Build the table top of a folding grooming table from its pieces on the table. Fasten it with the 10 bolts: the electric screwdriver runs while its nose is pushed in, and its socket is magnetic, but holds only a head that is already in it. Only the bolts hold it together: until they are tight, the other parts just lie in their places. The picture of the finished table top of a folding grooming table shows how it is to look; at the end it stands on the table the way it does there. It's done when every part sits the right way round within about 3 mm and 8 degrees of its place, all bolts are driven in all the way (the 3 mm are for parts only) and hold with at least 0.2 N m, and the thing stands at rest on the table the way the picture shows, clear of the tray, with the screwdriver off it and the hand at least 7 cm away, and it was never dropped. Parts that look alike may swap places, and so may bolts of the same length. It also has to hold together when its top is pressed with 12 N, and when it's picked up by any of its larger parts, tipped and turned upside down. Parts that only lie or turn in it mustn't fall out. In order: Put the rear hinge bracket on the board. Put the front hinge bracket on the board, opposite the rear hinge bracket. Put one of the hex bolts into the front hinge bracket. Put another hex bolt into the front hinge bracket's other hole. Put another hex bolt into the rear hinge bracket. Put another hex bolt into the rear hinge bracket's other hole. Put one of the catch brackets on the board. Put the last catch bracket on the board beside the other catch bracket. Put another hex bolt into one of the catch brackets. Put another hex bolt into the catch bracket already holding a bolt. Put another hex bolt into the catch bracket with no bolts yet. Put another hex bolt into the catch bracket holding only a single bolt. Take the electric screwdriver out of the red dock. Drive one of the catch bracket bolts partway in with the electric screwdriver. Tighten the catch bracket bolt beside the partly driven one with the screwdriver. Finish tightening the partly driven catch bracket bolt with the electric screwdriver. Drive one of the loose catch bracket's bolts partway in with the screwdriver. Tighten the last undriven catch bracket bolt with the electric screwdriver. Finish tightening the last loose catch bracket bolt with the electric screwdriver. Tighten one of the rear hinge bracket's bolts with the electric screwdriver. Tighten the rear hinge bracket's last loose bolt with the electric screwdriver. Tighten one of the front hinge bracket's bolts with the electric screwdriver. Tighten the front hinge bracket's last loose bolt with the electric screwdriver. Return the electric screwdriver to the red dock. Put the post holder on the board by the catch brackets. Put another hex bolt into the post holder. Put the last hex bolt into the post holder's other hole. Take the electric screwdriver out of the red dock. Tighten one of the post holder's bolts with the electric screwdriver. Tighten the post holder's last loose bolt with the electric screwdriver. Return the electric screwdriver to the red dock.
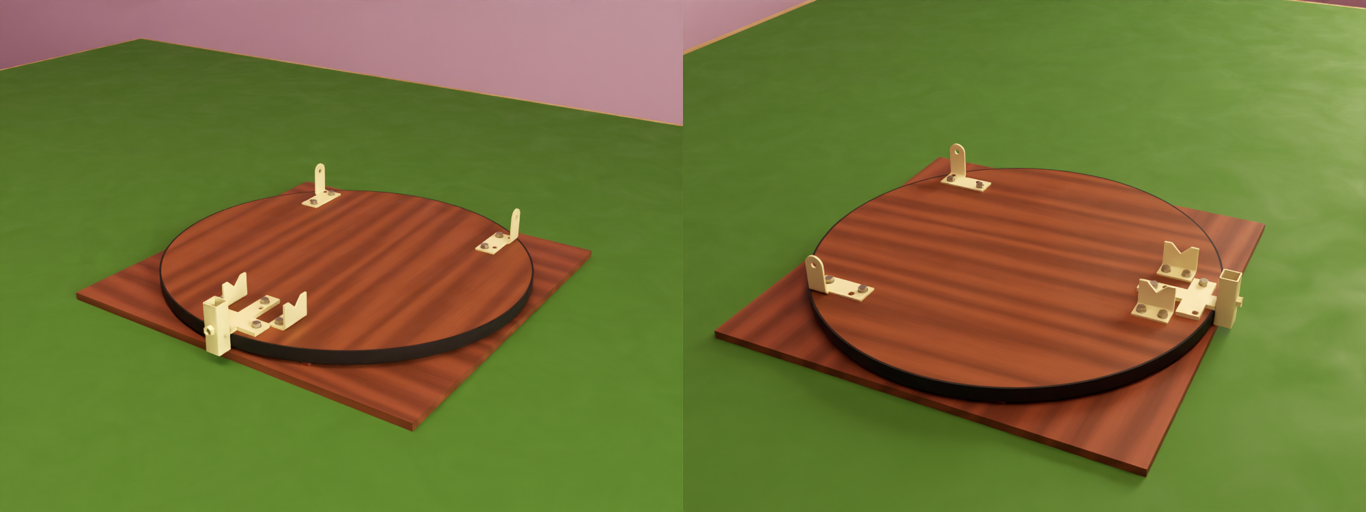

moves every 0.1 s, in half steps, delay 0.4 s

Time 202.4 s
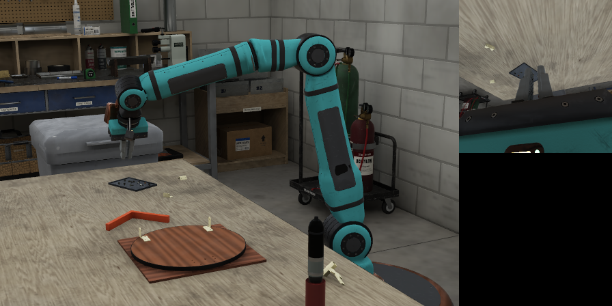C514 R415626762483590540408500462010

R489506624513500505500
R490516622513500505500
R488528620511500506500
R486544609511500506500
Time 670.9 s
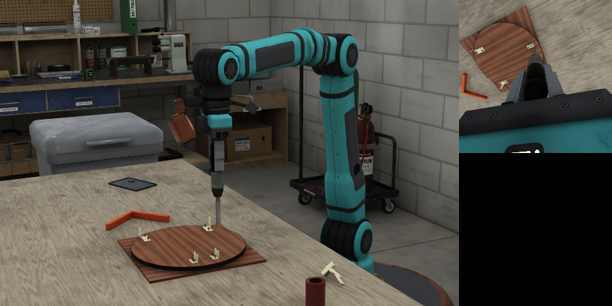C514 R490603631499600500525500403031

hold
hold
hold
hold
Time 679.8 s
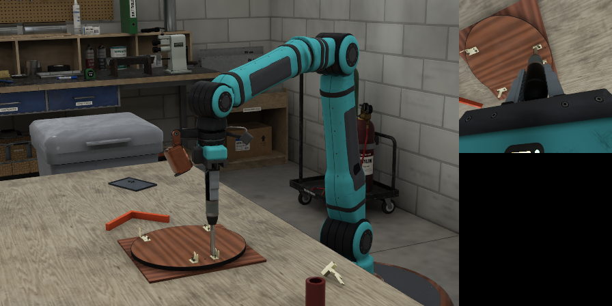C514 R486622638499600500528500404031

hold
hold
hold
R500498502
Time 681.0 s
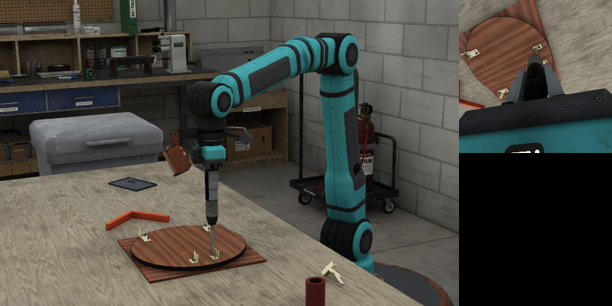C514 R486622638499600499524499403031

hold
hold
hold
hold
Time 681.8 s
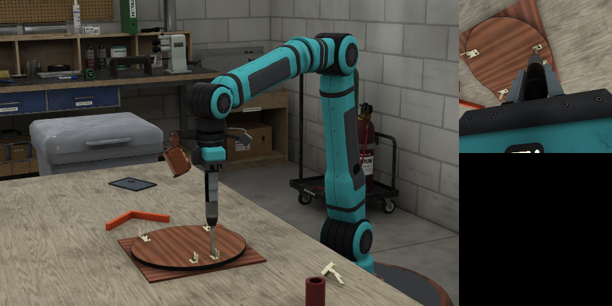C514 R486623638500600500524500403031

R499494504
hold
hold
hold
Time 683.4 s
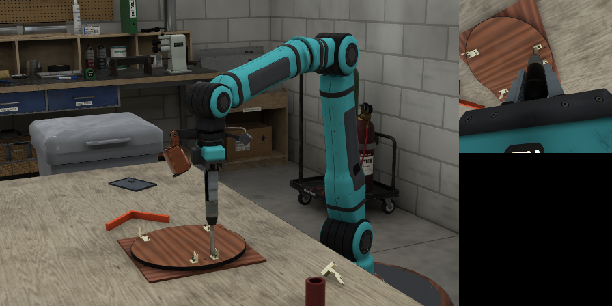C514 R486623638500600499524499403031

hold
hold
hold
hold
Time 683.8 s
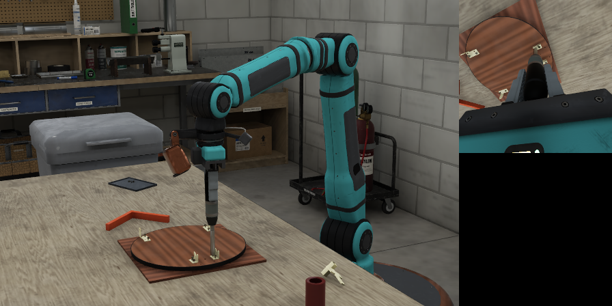C514 R486623638500600499524499403031

hold
hold
hold
hold
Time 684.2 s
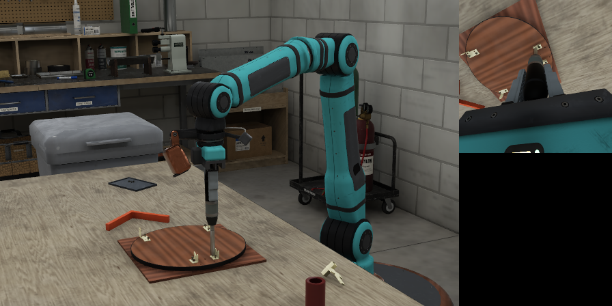C514 R486623638500600499524499403031

hold
hold
hold
hold
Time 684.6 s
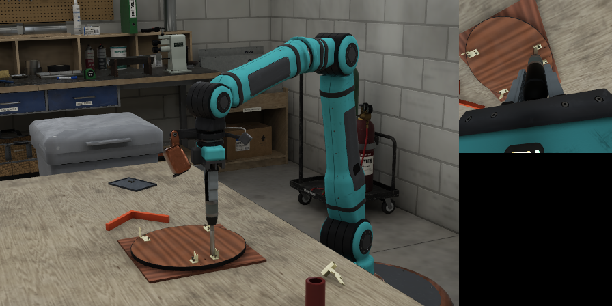C514 R486623638500600499524499403031

hold
hold
hold
hold
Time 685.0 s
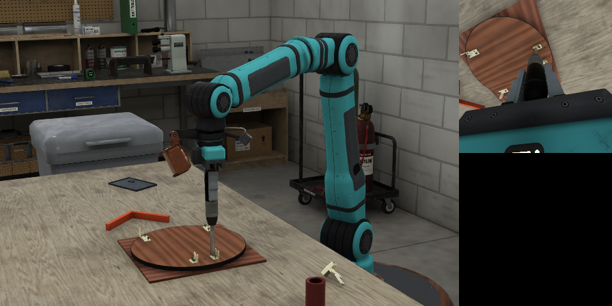C514 R486623638500600499524499403031

hold
hold
hold
hold
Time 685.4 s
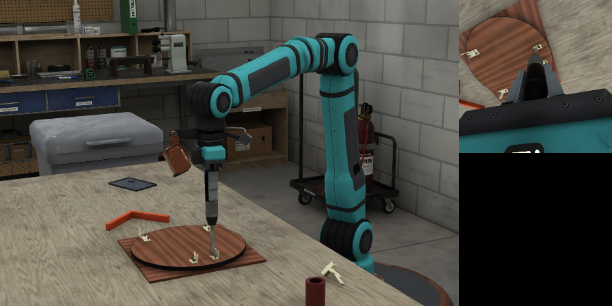C514 R486623638500600499524499403031

hold
hold
hold
hold
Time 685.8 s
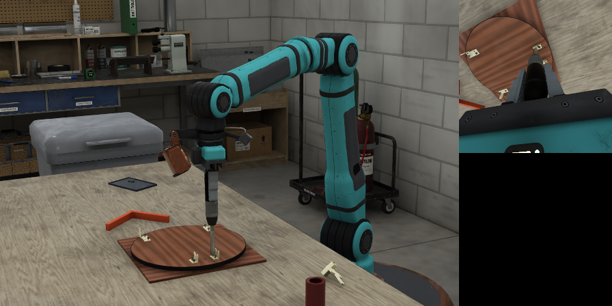C514 R486623638500600499524499403031

hold
hold
hold
hold
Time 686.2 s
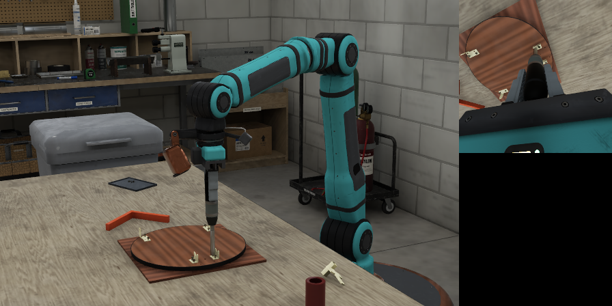C514 R486623638500600499524499403031

hold
hold
hold
hold
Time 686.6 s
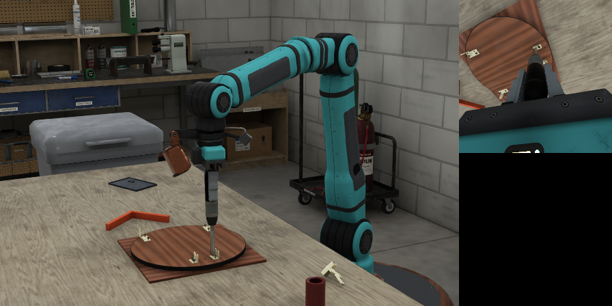C514 R486623638500600499524499403031

hold
hold
hold
hold
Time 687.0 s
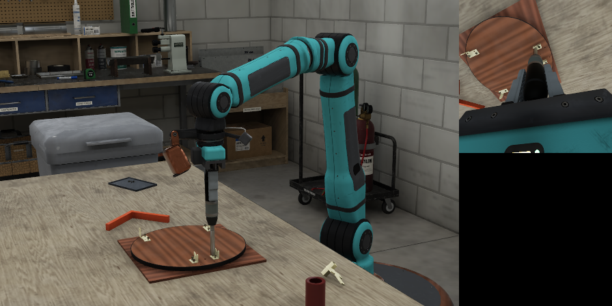C514 R486623638500600499524499403031

hold
hold
hold
hold
hold
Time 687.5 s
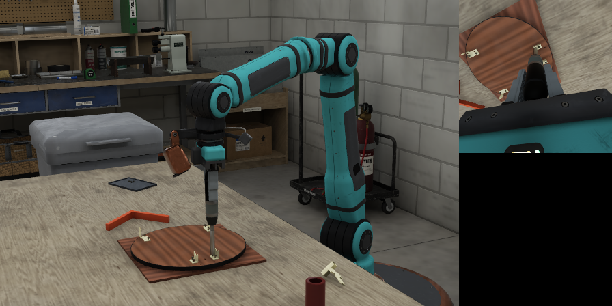C514 R486623638500600499524499403031

hold
hold
hold
hold
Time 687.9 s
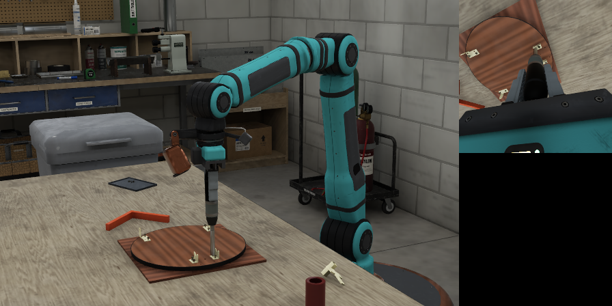C514 R486623638500600499524499403031

hold
hold
hold
hold
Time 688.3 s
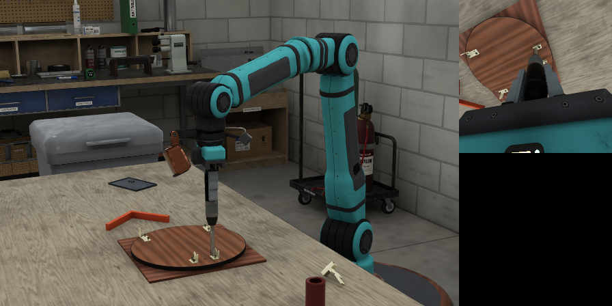C514 R486623638500600499524499403031

hold
hold
hold
hold
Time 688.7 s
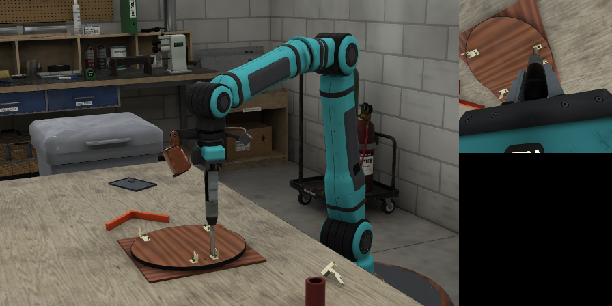C514 R486623638500600499524499403031

hold
hold
hold
hold
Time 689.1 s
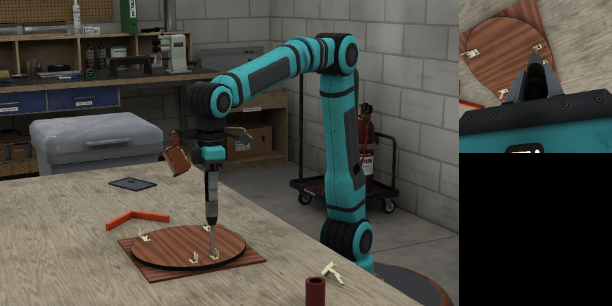C514 R486623638500600499524499403031

hold
hold
hold
hold
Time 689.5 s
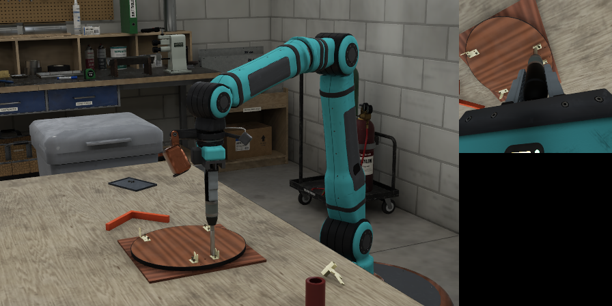C514 R486623638500600499524499403031

hold
hold
hold
hold
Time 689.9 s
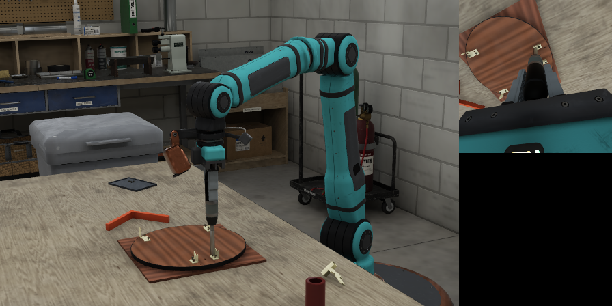C514 R486623638500600499524499403031

hold
hold
R499490504
R501474504498500502500
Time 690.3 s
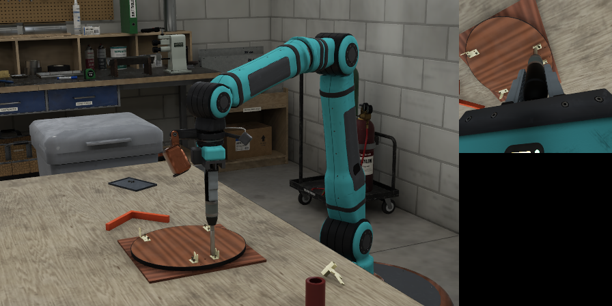C514 R486623638500600499524499403031

R500456510494500501500
R498438518484500497500
R497446524477500493500
R498476522475500493500
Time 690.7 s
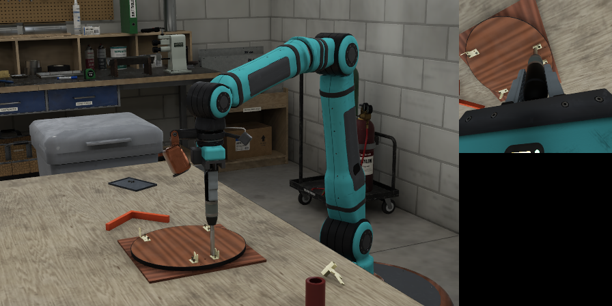C514 R486622638500600499524499403031

R500508518479500494500
R502524511486500497500
R500522508492500498500
R501512504
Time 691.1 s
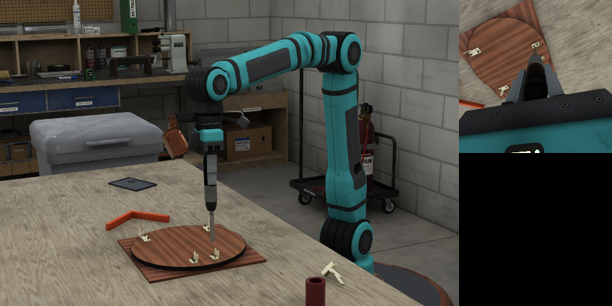C514 R485613641502599489524489404031

hold
hold
hold
hold
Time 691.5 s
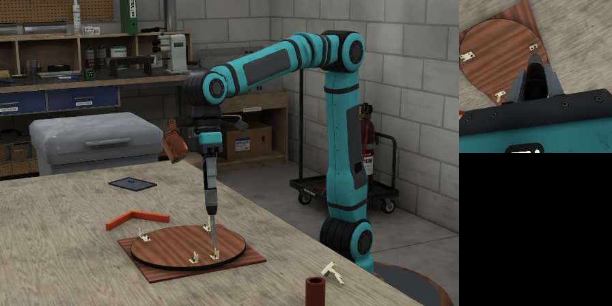C514 R485618642504598481524480405031

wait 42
R502500502
R502504500
R502506500
R502506500
R502506500
R502506500
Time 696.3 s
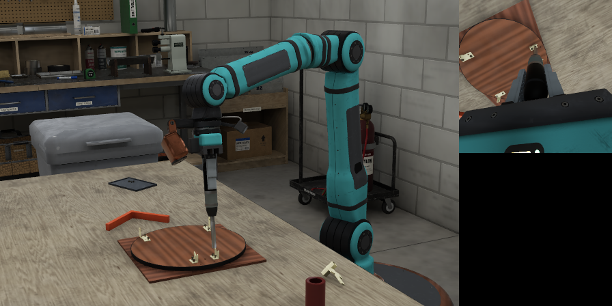C514 R485618643504598481524480405031

R502506500
R502504500
R502504500
R502502502
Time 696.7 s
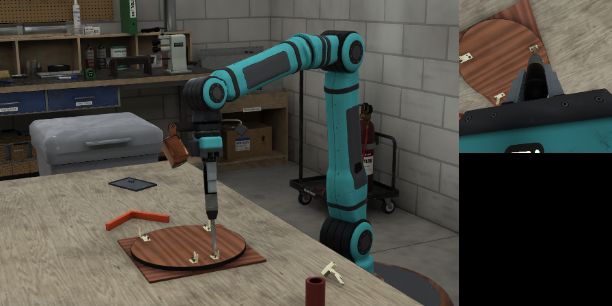C514 R485620642504598481524480405031

R502502502
hold
hold
hold
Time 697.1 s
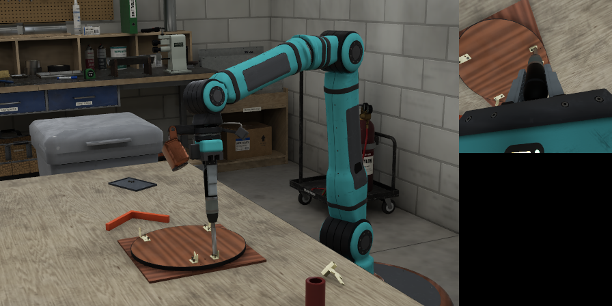C514 R486622642504598481524480405031

hold
hold
hold
hold
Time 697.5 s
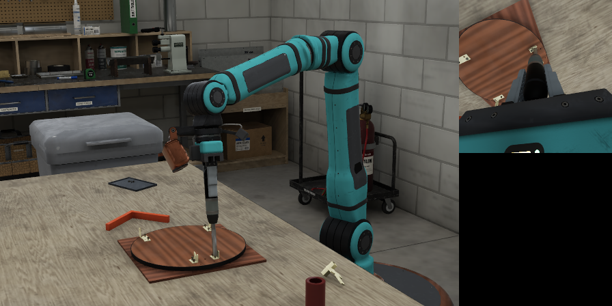C514 R486622642504598480524480405031

hold
hold
hold
hold
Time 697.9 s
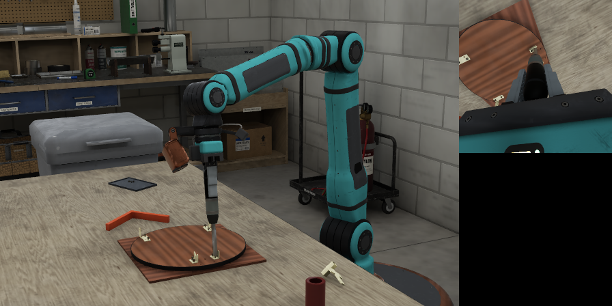C514 R486622642505598480524480405031

R500496498502500500500
R502494490507500504500
R506494483515500505500
R507494477517500506500
